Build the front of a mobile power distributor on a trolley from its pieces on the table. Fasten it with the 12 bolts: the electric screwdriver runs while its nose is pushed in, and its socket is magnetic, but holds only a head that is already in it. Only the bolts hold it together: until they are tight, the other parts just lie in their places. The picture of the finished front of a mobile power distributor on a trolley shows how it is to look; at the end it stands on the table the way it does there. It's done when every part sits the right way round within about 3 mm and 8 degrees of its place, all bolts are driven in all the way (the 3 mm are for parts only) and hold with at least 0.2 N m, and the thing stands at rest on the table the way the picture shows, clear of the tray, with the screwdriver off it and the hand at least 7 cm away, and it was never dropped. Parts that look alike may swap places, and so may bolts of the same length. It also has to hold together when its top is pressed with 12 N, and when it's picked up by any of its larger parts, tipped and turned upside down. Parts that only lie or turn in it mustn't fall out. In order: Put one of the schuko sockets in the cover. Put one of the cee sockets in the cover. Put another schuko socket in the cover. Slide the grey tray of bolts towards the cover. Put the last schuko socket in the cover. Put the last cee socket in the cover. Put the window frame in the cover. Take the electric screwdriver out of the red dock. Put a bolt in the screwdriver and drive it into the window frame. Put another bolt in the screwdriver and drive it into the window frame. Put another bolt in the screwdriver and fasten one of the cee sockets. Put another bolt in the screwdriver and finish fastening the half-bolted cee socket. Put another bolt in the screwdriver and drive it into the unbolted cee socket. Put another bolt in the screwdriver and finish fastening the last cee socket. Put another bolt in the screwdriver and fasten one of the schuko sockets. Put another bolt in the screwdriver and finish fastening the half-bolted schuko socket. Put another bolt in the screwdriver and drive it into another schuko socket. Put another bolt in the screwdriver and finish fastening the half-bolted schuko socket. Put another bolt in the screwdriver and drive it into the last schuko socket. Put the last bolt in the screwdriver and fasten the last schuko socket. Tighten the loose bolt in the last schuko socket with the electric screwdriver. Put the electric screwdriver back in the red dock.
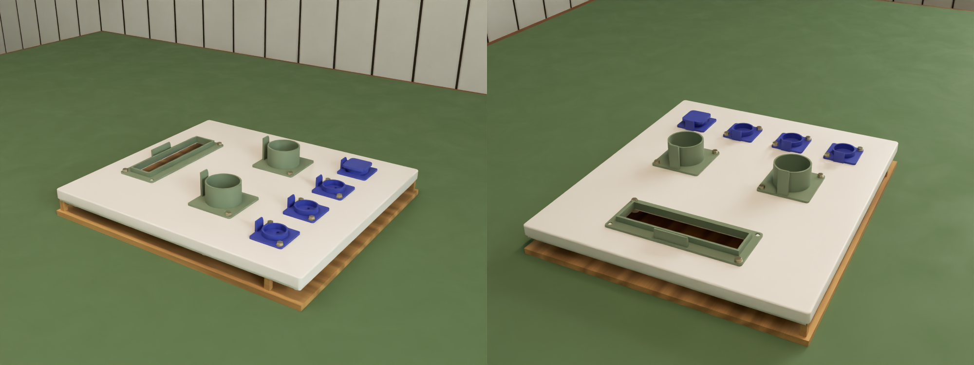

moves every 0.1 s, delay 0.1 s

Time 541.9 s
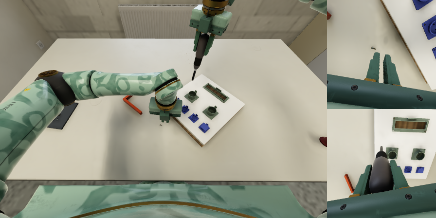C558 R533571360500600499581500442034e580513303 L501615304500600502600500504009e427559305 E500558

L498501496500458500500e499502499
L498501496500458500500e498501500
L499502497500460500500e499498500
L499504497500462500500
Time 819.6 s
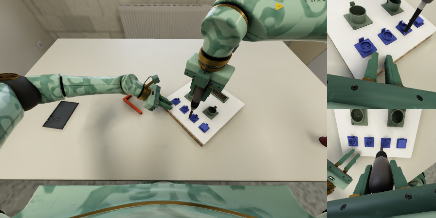C558 R526582314501600500581500442034e597519298 L505620328582557492491500400014e405556300 E500558

hold
R500500499
hold
hold
hold
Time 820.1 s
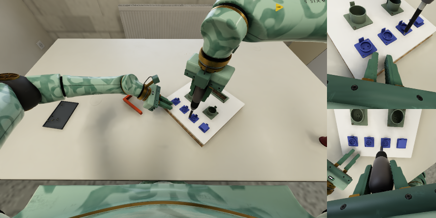C558 R526582314501600500581500442034e597519298 L505620328582557492491500400014e405556300 E500558

R501501500
hold
R500501501
R499501501
R499501500
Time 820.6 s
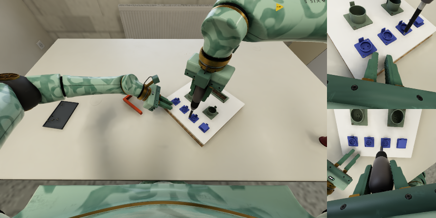C558 R526582314501600500581499442034e597519298 L505620328582557492491500400014e405556300 E500558

R499501499
R500502499
hold
hold
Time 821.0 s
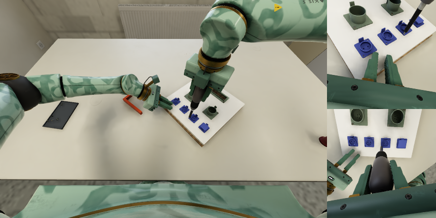C558 R526582314501600500581500442034e597519298 L505620328582557492491500400014e405556300 E500558

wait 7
R500500499
R500499499
R500498499
R500498500
R500497500
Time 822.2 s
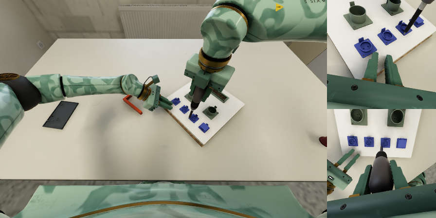C558 R526582314501600500581499442034e597519298 L505620328582557492490500400014e405556300 E500558

R500497500
hold
hold
hold
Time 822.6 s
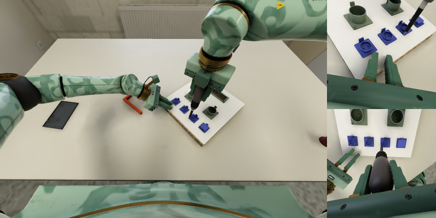C558 R526582314501600500581500442034e597519297 L505620328582557492491500400014e405556300 E500558

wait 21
R500500500
hold
R500500501
R500500501
R500500500
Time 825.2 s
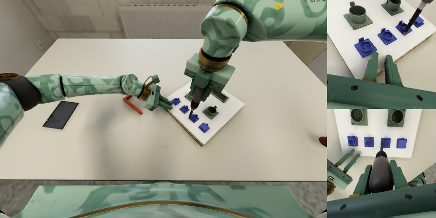C558 R526582314501600500581499442034e597519298 L505620328582557492491500400014e405556300 E500558

R500500499
hold
R500500499
R501501499499501501500
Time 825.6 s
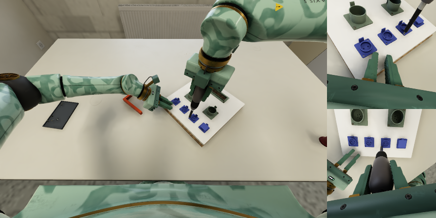C558 R526582314501600500581500442034e597519298 L505620328582557492491500400014e405556300 E500558

hold
R501501500499500500500
R500501500
R499501500
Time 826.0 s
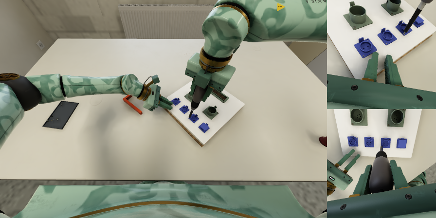C558 R526582314500600500581500441034e598520297 L505620328582557492491500400014e405556300 E500558

R499501500
hold
R500501499
R500501498
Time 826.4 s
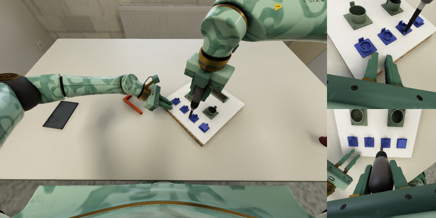C558 R526582314500600500581499441034e597519298 L505620328582557492491500400014e405556300 E500558

hold
R501501499
hold
R501502500
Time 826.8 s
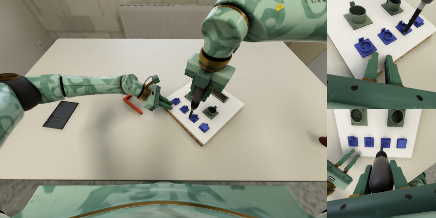C558 R526582314500600500581500441034e598519297 L505620328582557492491500400014e405556300 E500558

R500502500
R499502500
hold
R499501499
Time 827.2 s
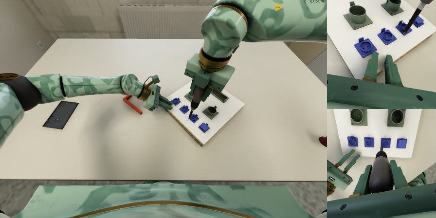C558 R526582314500600500581499441034e597519298 L505620328582557492491500400014e405556300 E500558

hold
R501502498
hold
hold
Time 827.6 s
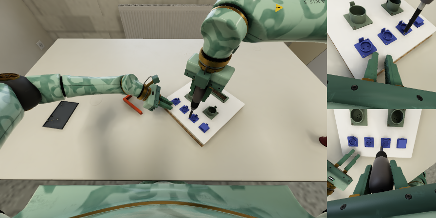C558 R526582314500600500581500441034e598520297 L505620328582557492491500400014e405556300 E500558

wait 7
R500500499
R500499499
R501498499
hold
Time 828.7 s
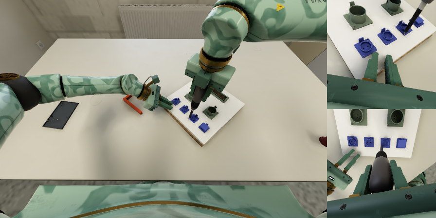C558 R526582314500600499581499442034e598519297 L505620328582557492490500400014e405556300 E500558

R500498500
hold
hold
R500498500
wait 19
R499499500
R499500501500499500500
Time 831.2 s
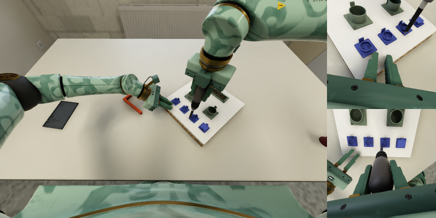C558 R526582314500600499581499441034e598519297 L505620328582557492491500400014e405556300 E500558

Re500505501
R500500500
R499500499
R499500499
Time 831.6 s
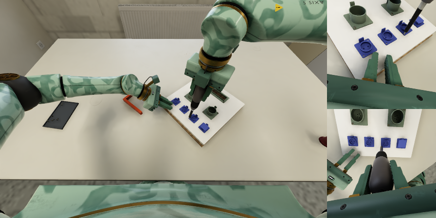C558 R526582314500600499582499442034e597521298 L505620328582557492491500400014e405556300 E500558

R499500499
R500500499
R501500499
hold
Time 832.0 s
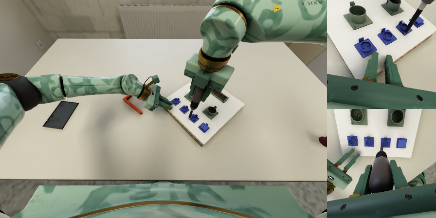C558 R526582314500600500582500442034e597521298 L505620328582557492491500400014e405556300 E500558

R501500500
hold
R500500501
R499501500
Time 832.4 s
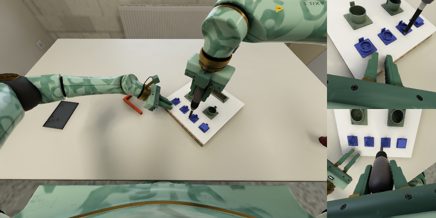C558 R526582314500600499582500442034e598521298 L505620328582557492491500400014e405556300 E500558

hold
R499501499
R500501498
R501501498
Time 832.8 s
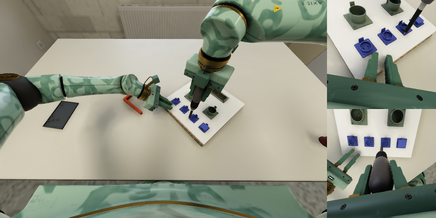C558 R526582314501600500582499442034e597521298 L505620328582557492491500400014e405556300 E500558

R502501500
hold
R501501501
R500501501
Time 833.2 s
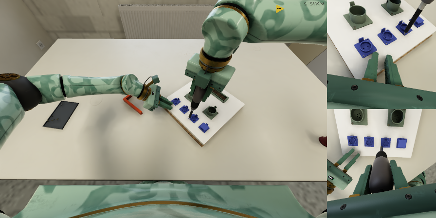C558 R526582314500600500582500442034e598521298 L505620328582557492491500400014e405556300 E500558

R499502501
R498502500
R499501499
R500501498
